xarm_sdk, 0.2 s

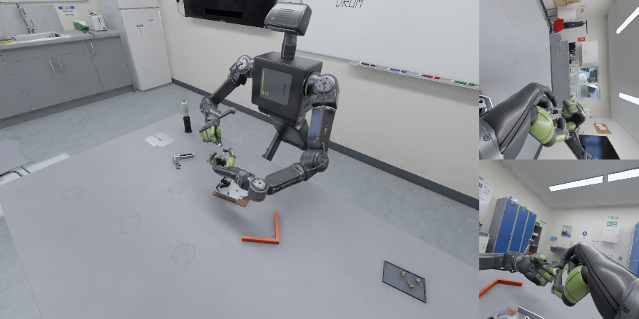R 488 8 203, 40 73 -56, 66 20 72, 4, tips 17 33 107, 18 59 108, 6 45 63, -10 43 56, -22 42 51. L 508 37 213, -52 -74 42, -64 66 38, 14, tips 17 -26 107, 17 -68 107, 6 -44 74, -10 -40 66, -21 -39 59. Base. Camera 978 539 714, -59 -50 -63, -66 75 2
right.set_servo_cartesian([488.1, 7.5, 202.5, 127.7, -23.9, 134.2])
right.set_gripper_position(31)
right.move_thumb(17.4, 33.3, 106.6)
right.move_index(18.2, 58.9, 108.0)
right.move_middle(6.3, 44.7, 63.0)
right.move_ring(-9.7, 43.2, 55.8)
right.move_little(-22.0, 41.7, 50.9)
left.set_servo_cartesian([508.4, 36.9, 212.8, 42.2, -55.7, 7.2])
left.set_gripper_position(127)
left.move_thumb(17.4, -26.3, 106.5)
left.move_index(17.2, -67.7, 107.4)
left.move_middle(6.3, -43.5, 73.8)
left.move_ring(-9.9, -40.2, 66.0)
left.move_little(-21.4, -39.2, 59.2)
base.move(0.0, 0.0, 0.0)

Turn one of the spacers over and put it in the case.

right.set_servo_cartesian([487.1, 13.0, 180.2, 137.1, -21.5, 129.5])
right.set_gripper_position(0)
right.move_thumb(18.2, 40.2, 102.8)
right.move_index(19.4, 53.0, 104.7)
right.move_middle(6.3, 44.7, 62.9)
right.move_ring(-9.8, 42.7, 55.9)
right.move_little(-21.5, 41.3, 51.5)
left.set_servo_cartesian([508.2, 55.7, 228.9, 54.7, -60.3, -3.4])
left.move_thumb(17.3, -25.9, 106.6)
left.move_middle(6.3, -43.7, 73.8)
left.move_ring(-9.9, -40.2, 66.1)
left.move_little(-21.3, -38.7, 58.4)
